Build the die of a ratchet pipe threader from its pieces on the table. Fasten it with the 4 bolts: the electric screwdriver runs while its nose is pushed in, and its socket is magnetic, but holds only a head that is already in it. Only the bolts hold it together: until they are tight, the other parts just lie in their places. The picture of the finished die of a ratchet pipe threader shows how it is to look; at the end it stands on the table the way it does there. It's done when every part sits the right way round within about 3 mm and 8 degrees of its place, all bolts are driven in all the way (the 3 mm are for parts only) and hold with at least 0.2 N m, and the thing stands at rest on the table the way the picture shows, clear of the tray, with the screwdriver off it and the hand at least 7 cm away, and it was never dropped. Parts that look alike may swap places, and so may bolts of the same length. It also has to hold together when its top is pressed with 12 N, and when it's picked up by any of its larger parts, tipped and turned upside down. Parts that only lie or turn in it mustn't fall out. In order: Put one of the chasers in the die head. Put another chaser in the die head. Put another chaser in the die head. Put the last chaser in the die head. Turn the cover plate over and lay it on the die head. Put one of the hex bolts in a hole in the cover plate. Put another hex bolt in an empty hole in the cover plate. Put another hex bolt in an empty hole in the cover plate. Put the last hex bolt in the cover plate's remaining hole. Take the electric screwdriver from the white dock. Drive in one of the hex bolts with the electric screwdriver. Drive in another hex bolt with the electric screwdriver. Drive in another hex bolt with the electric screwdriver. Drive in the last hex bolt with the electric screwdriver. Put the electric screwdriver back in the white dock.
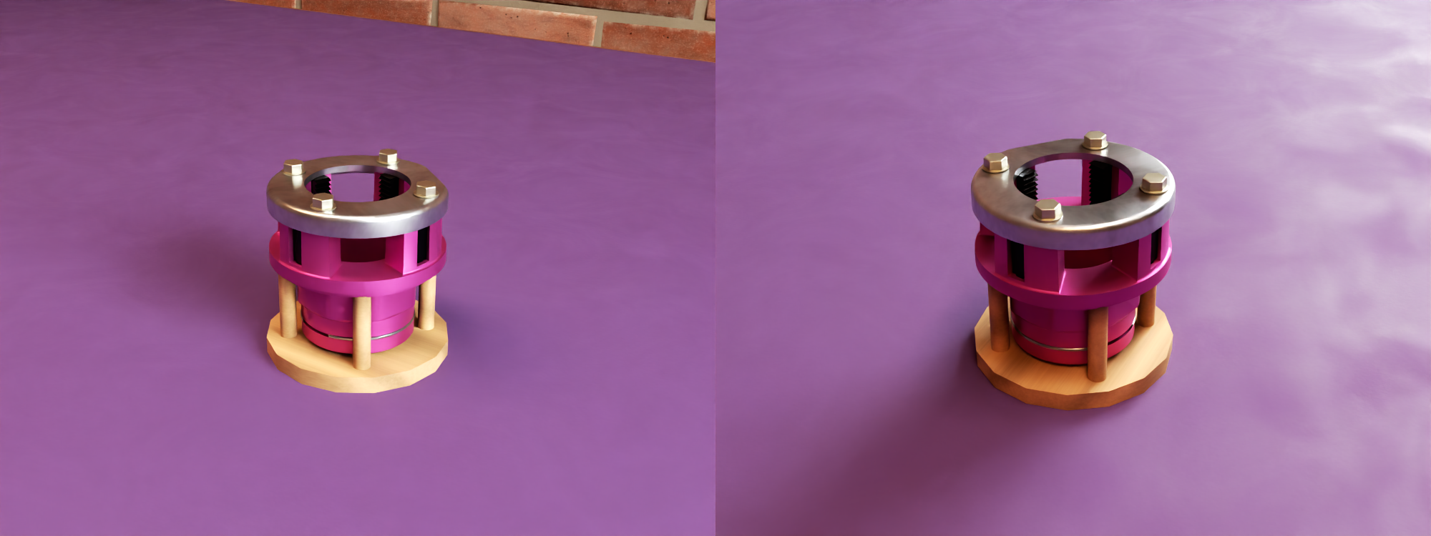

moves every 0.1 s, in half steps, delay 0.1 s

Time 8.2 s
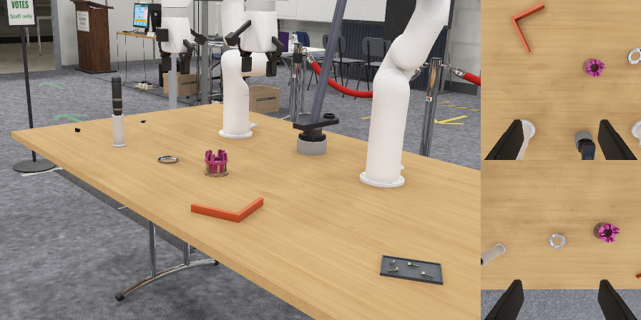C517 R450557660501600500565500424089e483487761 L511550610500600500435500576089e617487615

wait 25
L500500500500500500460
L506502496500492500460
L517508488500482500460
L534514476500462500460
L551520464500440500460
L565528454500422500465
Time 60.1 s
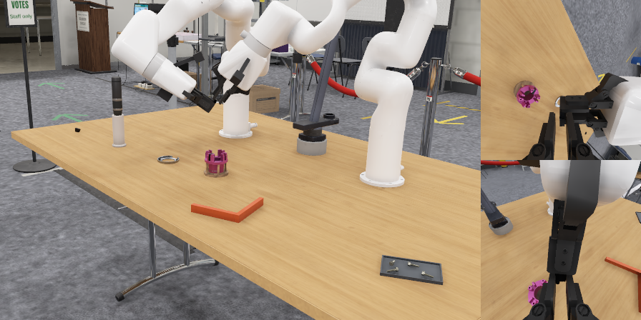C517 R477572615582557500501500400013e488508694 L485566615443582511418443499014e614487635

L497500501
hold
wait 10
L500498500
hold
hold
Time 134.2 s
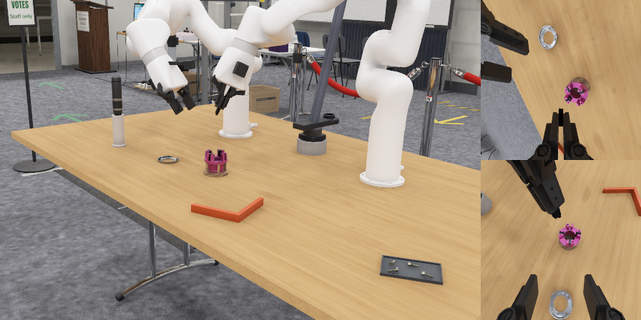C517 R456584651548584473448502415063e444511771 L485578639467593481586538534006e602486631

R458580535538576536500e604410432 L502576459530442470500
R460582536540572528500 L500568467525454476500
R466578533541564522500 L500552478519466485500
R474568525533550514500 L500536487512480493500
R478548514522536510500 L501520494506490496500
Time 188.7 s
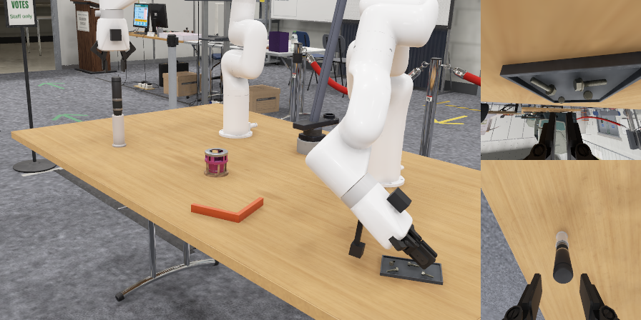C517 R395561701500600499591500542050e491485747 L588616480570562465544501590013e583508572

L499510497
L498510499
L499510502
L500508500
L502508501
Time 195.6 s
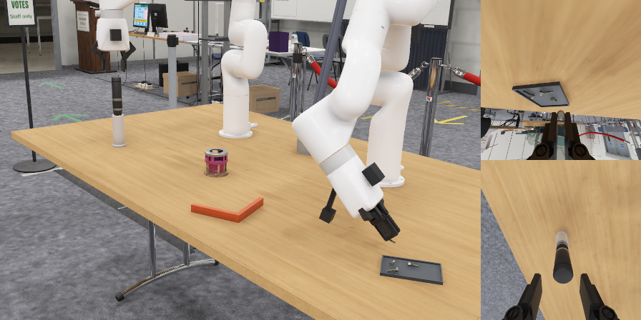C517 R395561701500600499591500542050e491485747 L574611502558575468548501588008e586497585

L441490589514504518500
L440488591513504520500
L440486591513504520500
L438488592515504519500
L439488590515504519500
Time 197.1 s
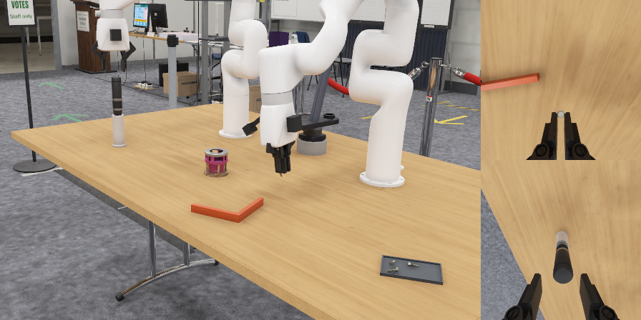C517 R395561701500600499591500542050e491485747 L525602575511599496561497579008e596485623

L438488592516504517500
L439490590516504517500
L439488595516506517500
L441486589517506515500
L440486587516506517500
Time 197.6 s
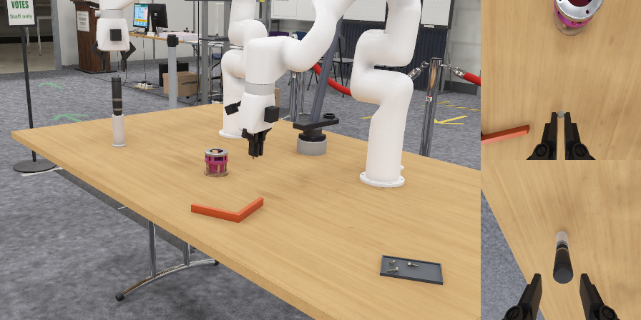C517 R395561701500600499591500542050e491485747 L509599600496599510566495575008e597485626

L441490585516506517500
L446494585515506514500
L451502574514504513500
L461514557511504510500
L475522537506502505500
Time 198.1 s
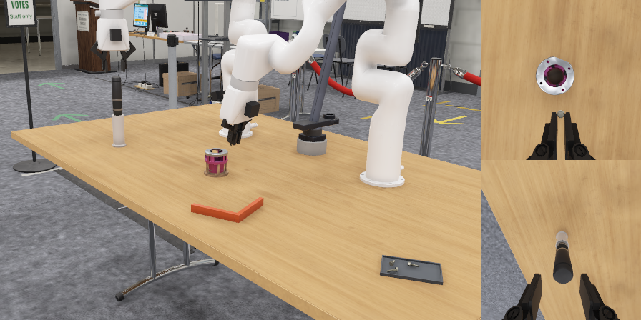C517 R395561701500600499591500542050e491485747 L495597621485596523570494571008e594486624

L484518519503500504500
L494512508
L499508502
L499502502
hold
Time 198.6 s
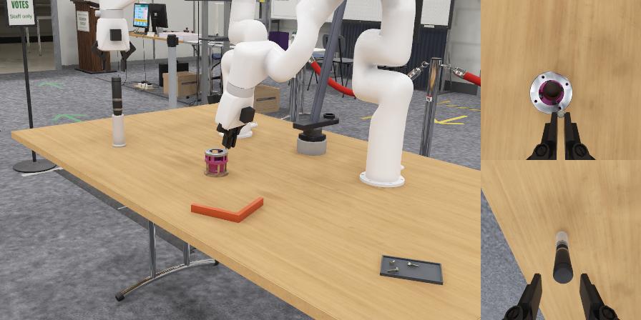C517 R395561701500600499591500542050e491485747 L492601625483595525570494571008e589486621

hold
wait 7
L500504500499500502500
L500508500498500504500
L501510503
hold
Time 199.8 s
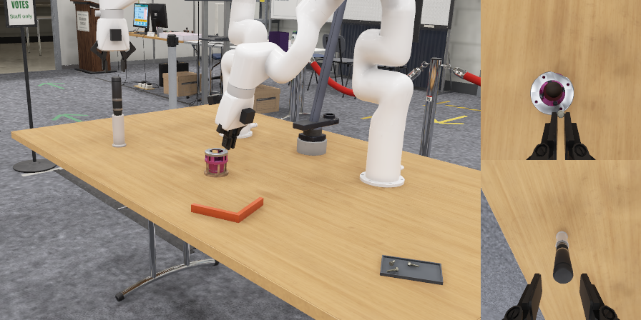C517 R395561701500600499591500542050e491485747 L492602625481595524570496571008e589486621

L500504500
L500504500
L500504500
L500504500
hold
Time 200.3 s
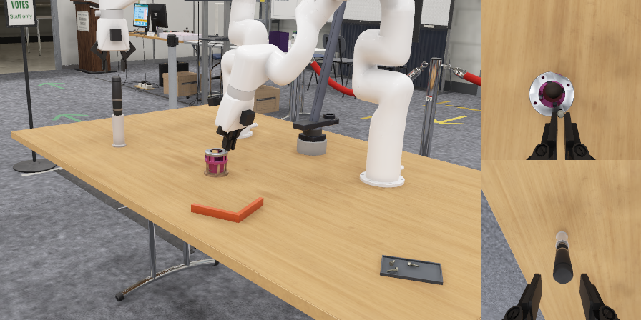C517 R395561701500600499591500542050e491485747 L491603625481595524570496571008e588486620

hold
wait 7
L500500500498498499500
L499500502
L499502502
hold
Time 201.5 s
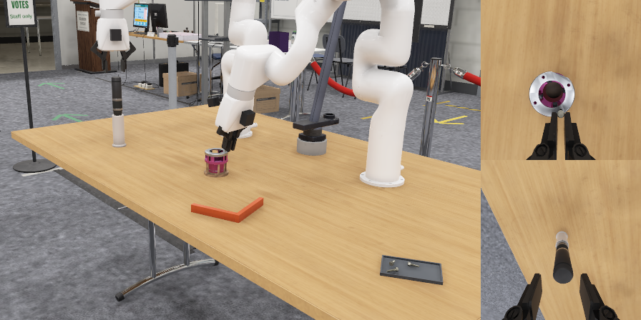C517 R395561701500600499591500542050e491485747 L491603625482595523570496572008e588487620

L499502502
L496502503
hold
L497502501
L497502501504500506500
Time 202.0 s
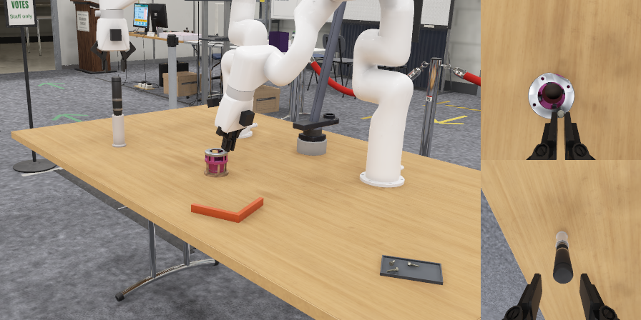C517 R395561701500600499591500542050e491485747 L491604626482595523570496571008e587487620

L498504499506500510500
L499504497508500511500
L499502497510500512500
L502504496510498512500
L502506496510498512500
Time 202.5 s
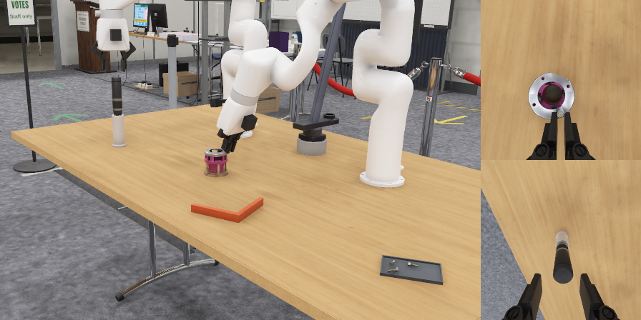C517 R395561701500600499591500542050e491485747 L491605626474592530570496571008e588487620

L501504498508500511500
L501504498509500509500
L501506498505500507500
L501506498
L501504498500500500500
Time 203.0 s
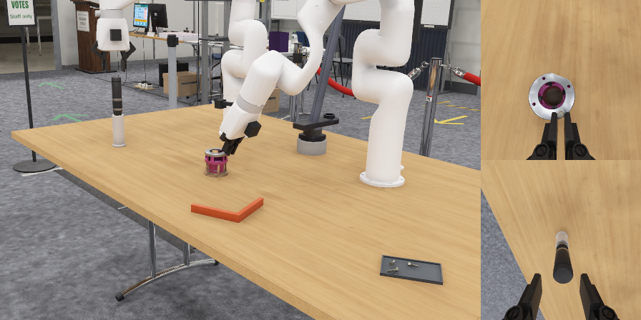C517 R395561701500600499591500542050e491485747 L492606625467587536570497571008e588487620

L501504498
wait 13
L500502500
hold
hold
hold
hold
hold
hold
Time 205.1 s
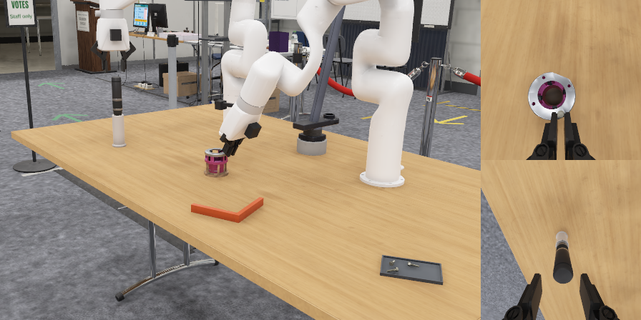C517 R395561701500600499591500542050e491485747 L492607625467587536570497571008e587487619

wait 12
L500502500500500500514
L500502500500500500506
hold
hold
hold
hold
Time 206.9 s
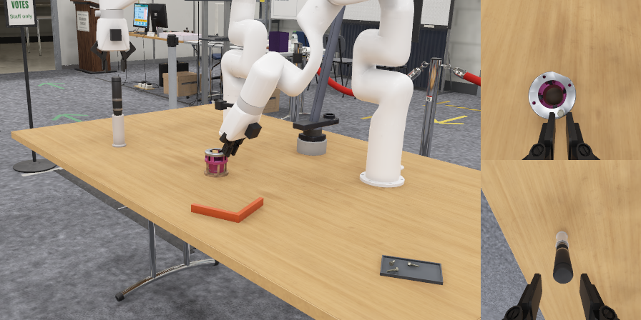C517 R395561701500600499591500542050e491485747 L492607625467587536570497571014e587487619

L499498502
L503490499
L508480493500502500500
L518472477500510500500
L527470462499520497510
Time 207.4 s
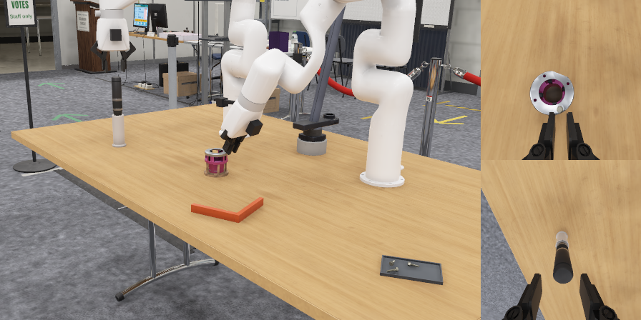C517 R395561701500600499591500542050e491485747 L493604624468587537571497570014e589486621

L540478440497536496500
L550490424495552497500
L557500414495560497500
L561506412493566497500
L560510409493568497500
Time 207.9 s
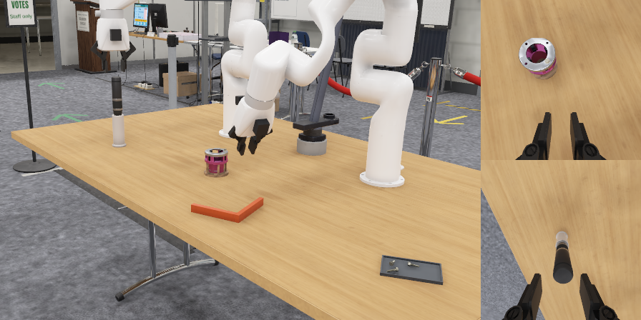C517 R395561701500600499591500542050e491485747 L506600605486590542594498535024e593486620

L559510406492568498500
L559510406492568498500
L558508408494568499500
L557508401493570501500
L554508402492568503500
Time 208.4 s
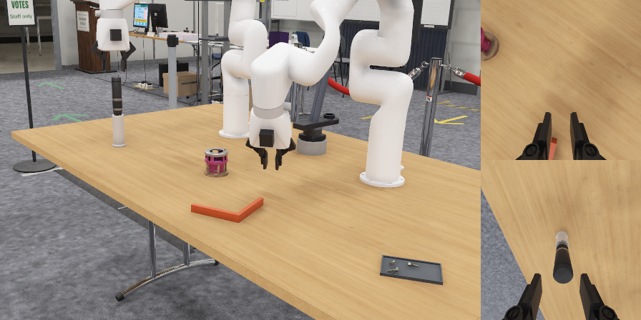C517 R395561701500600499591500542050e491485747 L522603580511593536596499473024e588487611

L555510404492568503500
L558510404494568504500
L556512407496568505500
L555510404495568506500
L555510404495568506500
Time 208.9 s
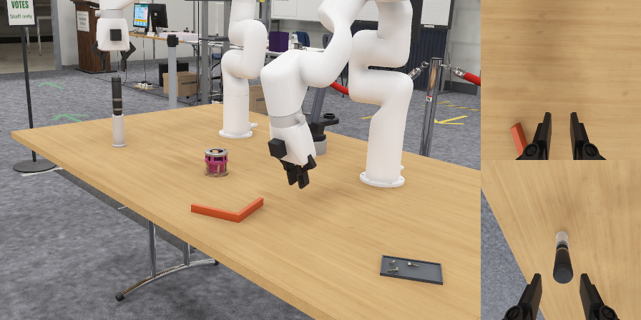C517 R395561701500600499591500542050e491485747 L537605555524595519562500421024e587489604

L554512406497568507500
L555512404496566509500
L555510404496560513500
L552510407497546525500
L552512407499530539500
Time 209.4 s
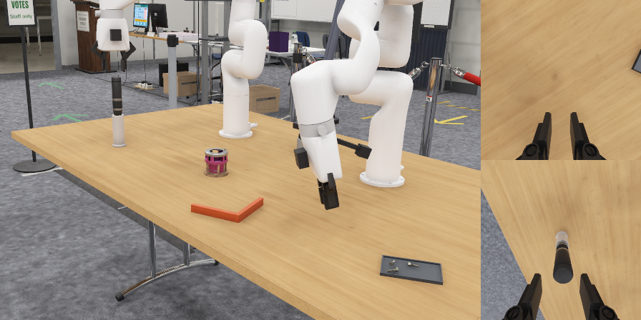C517 R395561701500600499591500542050e491485747 L551608529520598502508501400024e590489600

L549514408499512553500
L547512407497498565500
L553508404498488572500e551520445
L551506405496486576500
L544506408495486575500
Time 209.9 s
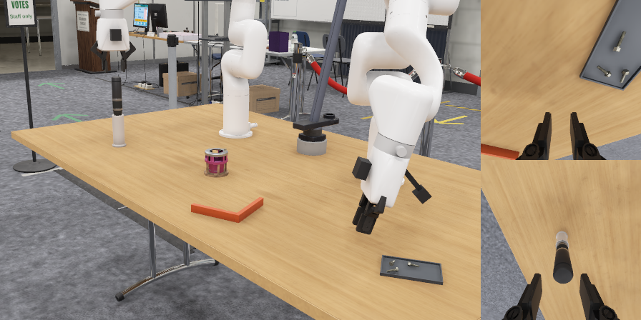C517 R395561701500600499591500542050e491485747 L565611504467595500503501400024e599492591

L547508407494486573500
L540508422495488562500
L526512442494492548500
L514514467496496531500
L511514483497496516500
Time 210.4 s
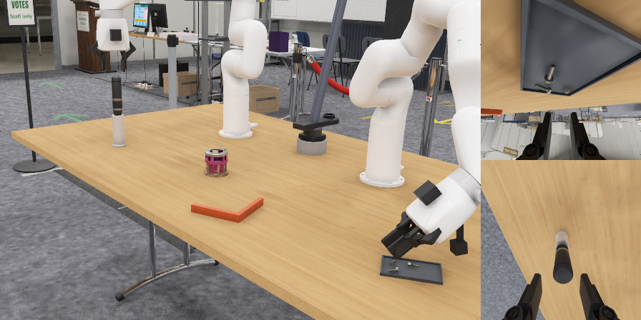C517 R395561701500600499591500542050e491485747 L576614485423563491512501401024e619507571

L501506494
hold
hold
hold
hold
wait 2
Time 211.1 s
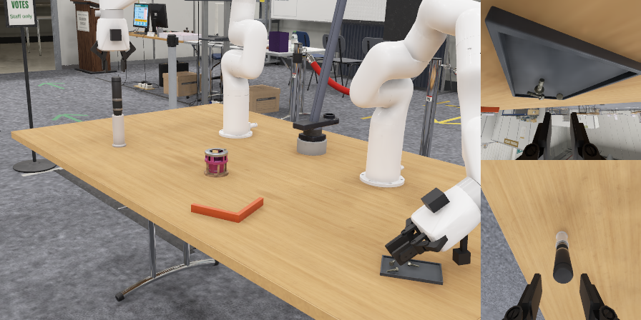C517 R395561701500600499591500542050e491485747 L576615484422561490513500401024e620509571

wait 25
L500500500502500501489
L500504500502498501500
L501510503500496500500
L501512503
L502510501
L501508498
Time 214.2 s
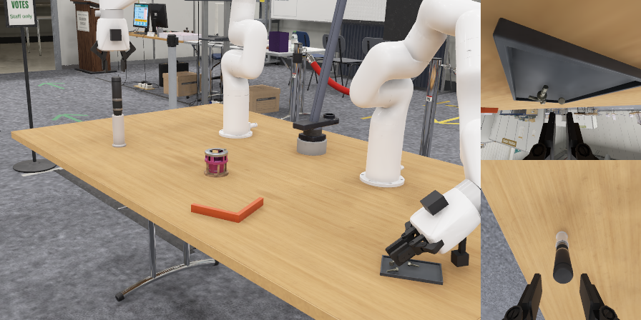C517 R395561701500600499591500542050e491485747 L576617484422561489514501401013e620509570

L501510498
L501510498
L502508501
L500506500
L500506500
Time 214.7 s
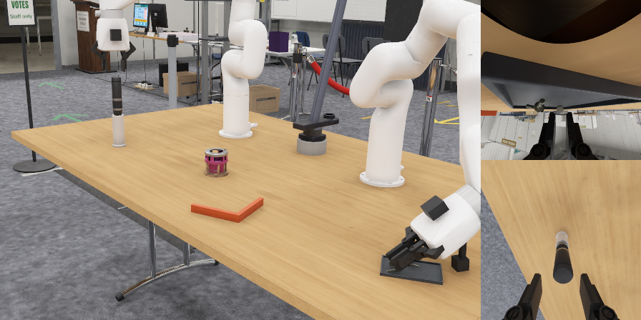C517 R395561701500600499591500542050e491485747 L576619484422561489514500401013e621510569

L500506500
hold
L500502500
L500502500
L500504500
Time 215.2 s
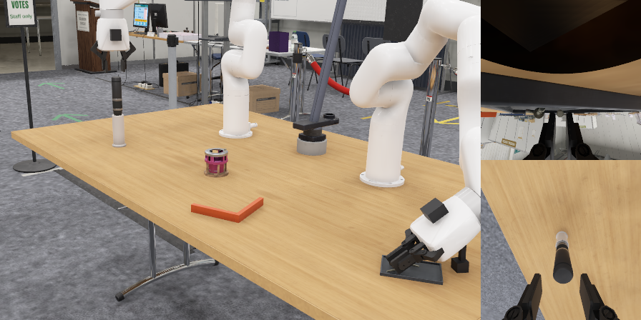C517 R395561701500600499591500542050e491485747 L576620484422561489514500401013e621511569

L500504500
L500504500
hold
L500500500
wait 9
L500500500500500500487
hold
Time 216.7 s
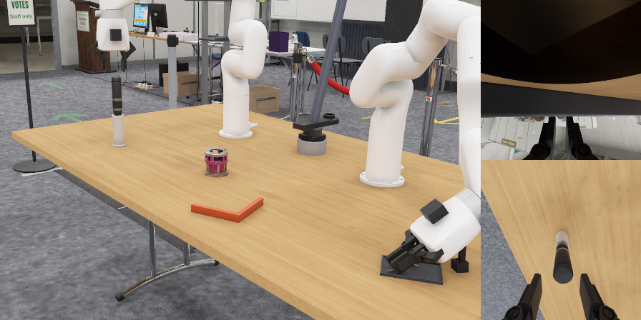C517 R395561701500600499591500542050e491485747 L576621484422561489514500401013e621511568

hold
hold
hold
hold
hold
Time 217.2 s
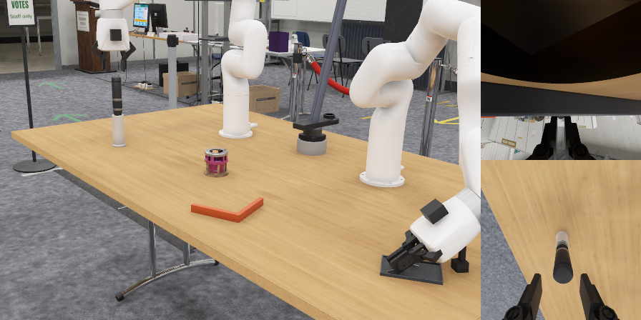C517 R395561701500600499591500542050e491485747 L576621484422561489514500401008e621511568

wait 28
L500498500
L499490502
L495482506501502498500
L486472520500508496500
L475466537500514491500
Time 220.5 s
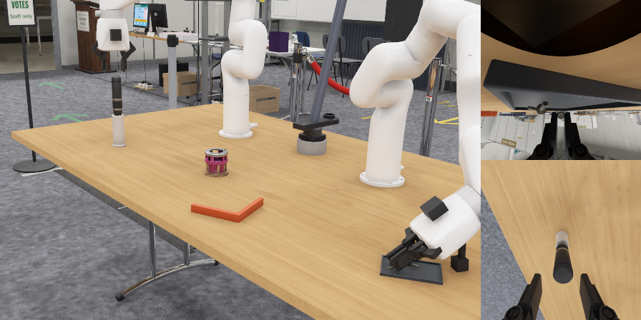C517 R395561701500600499591500542050e491485747 L575618485422562490513501401008e620508571

L465466554501520485500
L453472570501528480500
L445480582500532478500
L446482583500532478500
L446484583497532479500
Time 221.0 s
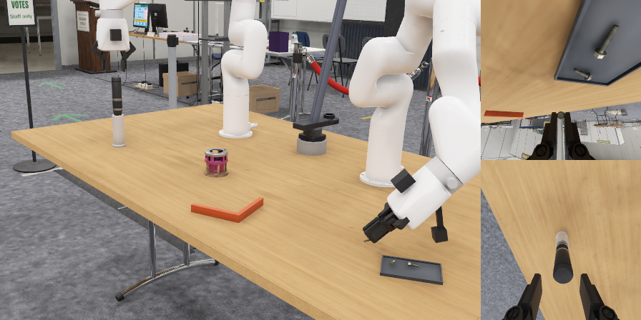C517 R395561701500600499591500542050e491485747 L565611500431572504494499400008e612499579

L446482583495534478500
L443480586495534478500
L442480588493534479500
L445484587492532480500
L446482585490532480500
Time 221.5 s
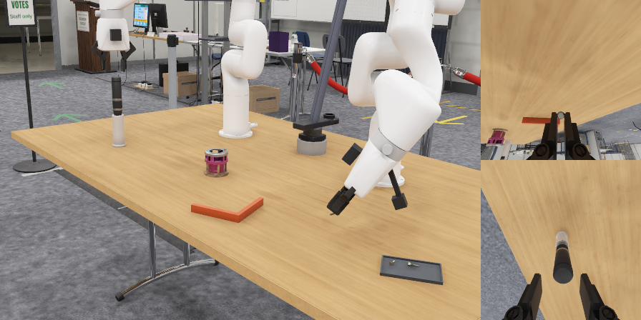C517 R395561701500600499591500542050e491485747 L550606523450585519464499407008e601490594

L446482583490532480500
L446482585489534481500
L447486586488532483500
L446488585485530484500
L448492588487528485500
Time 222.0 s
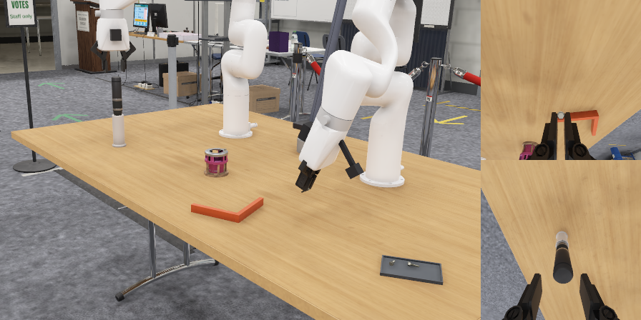C517 R395561701500600499591500542050e491485747 L536602546472594521437499422008e596486611

L450492589486528487500
L455492589487526489500
L454490591486526491500e501502558
L453492593486526491500
L455494594486526491500
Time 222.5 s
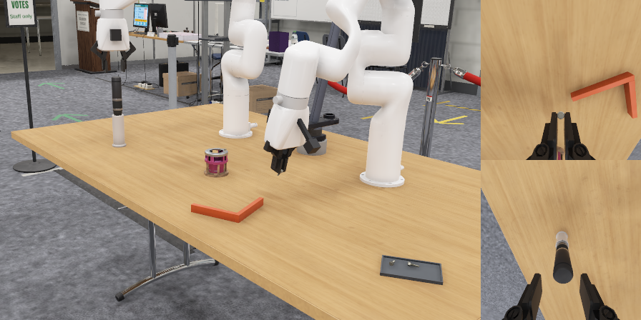C517 R395561701500600499591500542050e491485747 L521599573489599512418498443008e595486629

L455494594486526491500
L453494588484524492500
L453494588485524495500e497504521
L455496589485526495500
L455494589484526497500
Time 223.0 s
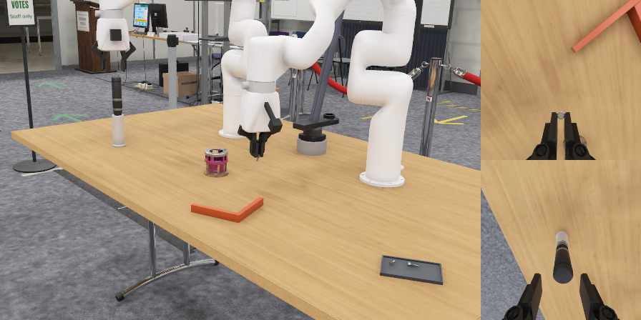C517 R395561701500600499591500542050e491485747 L510598596498600501408498462008e595486635

L456492592484526497500
L454494591484526497500e480500481
L453496584484524497500e468498460
L453492584485524499500e471508519
L452488581484522501500
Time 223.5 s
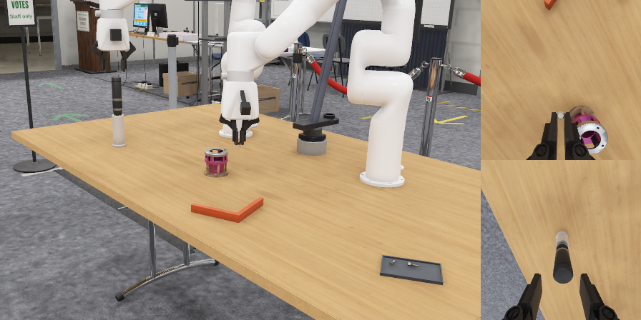C517 R395561701500600499591500542050e491485747 L498597620501599486401498485008e591486631

L459502585485524499500
L462508570487522500500
L469514556491518500500
L479520534493512501500
L489524508496506503500
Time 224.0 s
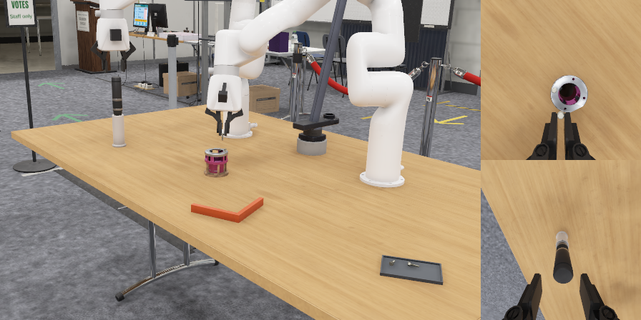C517 R395561701500600499591500542050e491485747 L486597639497596473400498505008e585493651

L494520499499504502500
L498516495
L499506497
hold
hold
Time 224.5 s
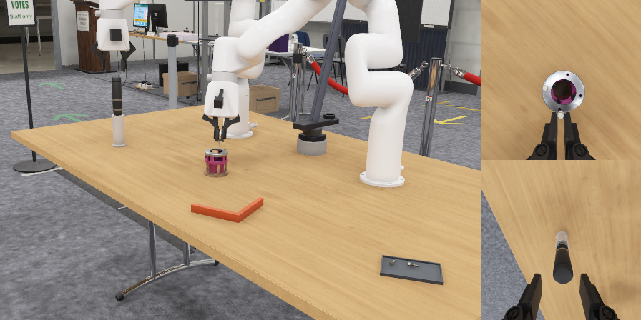C517 R395561701500600499591500542050e491485747 L485601640495596471400497509008e583495654

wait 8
L499502497
L500506496498498499500
hold
L499504502500500500500
L500504500
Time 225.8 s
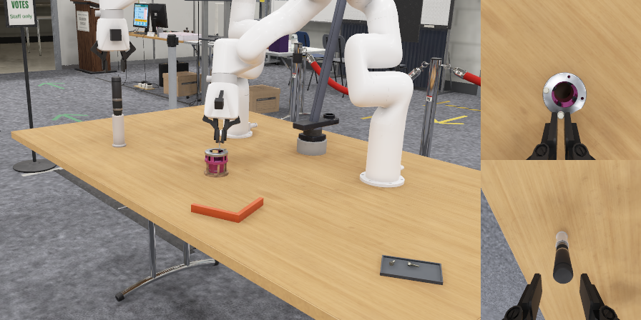C517 R395561701500600499591500542050e491485747 L485602639496595470400498508008e582496655

hold
L500504500
hold
L500502500
L500502500
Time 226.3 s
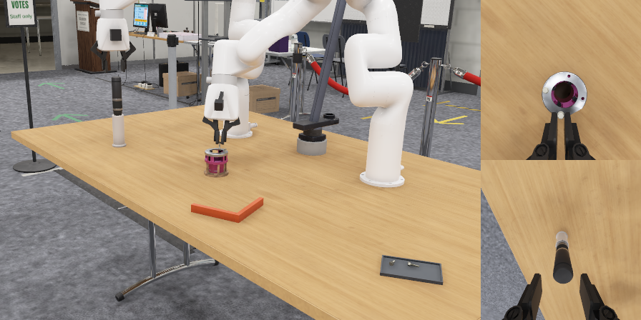C517 R395561701500600499591500542050e491485747 L485603639495595471400498508008e582496655

hold
L500500500
hold
hold
hold
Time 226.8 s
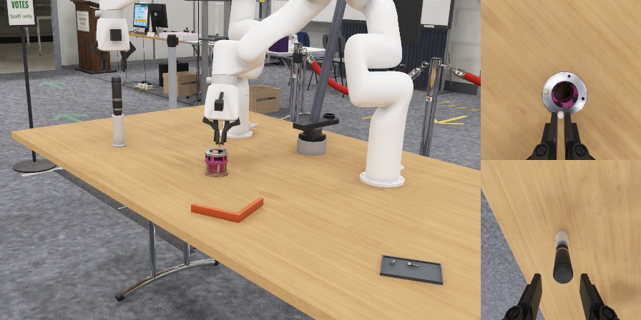C517 R395561701500600499591500542050e491485747 L485603639495595471400498508008e582496655

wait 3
L501500498
hold
L502500496
hold
L500502496
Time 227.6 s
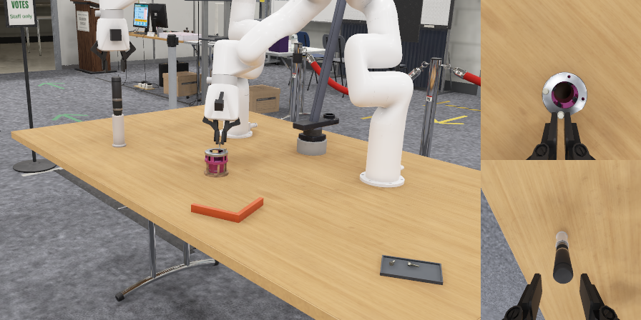C517 R395561701500600499591500542050e491485747 L485603639495595471400498508008e582496655

L500502496500500500500
L500502496
L499502493
L499504493497500501500
L500504496491500500500
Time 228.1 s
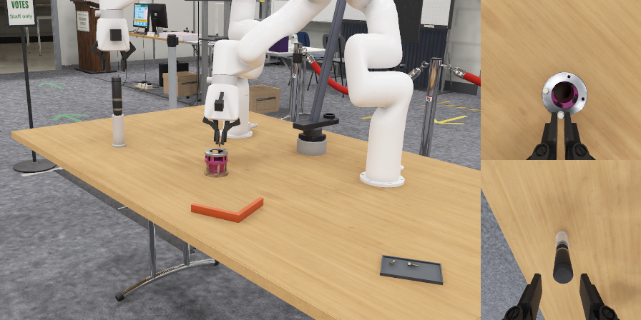C517 R395561701500600499591500542050e491485747 L485603639495596471400497508008e582496655

L501504498487500500500
L500504500484500501500
L500506500484500501500
L500506500486500502500
L501506503486500502500
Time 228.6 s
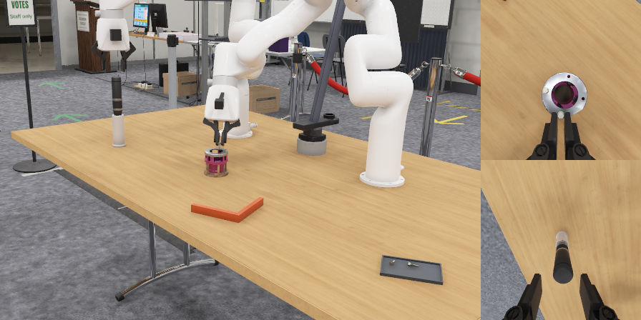C517 R395561701500600499591500542050e491485747 L485604639494592460400498509008e583500662

L499506502486498502500
L499506502487500500500
hold
L500504500
L498504499
